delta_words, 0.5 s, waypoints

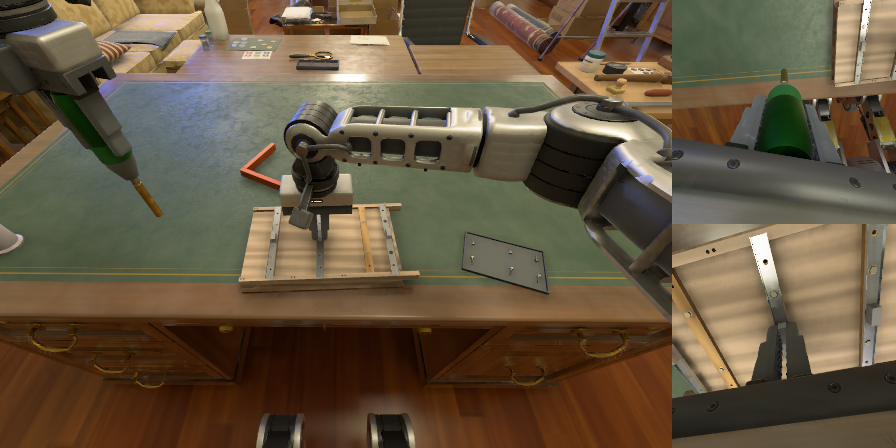R -31 408 323, 0 100 0, -100 0 -4, 7. L -287 197 300, 0 100 1, 95 0 -31, 38. Base. Head 0 50. Camera 459, 0 77 64, 100 0 0

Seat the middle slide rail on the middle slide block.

R down 1 tipaway 1 open 13 L up 1 close 38
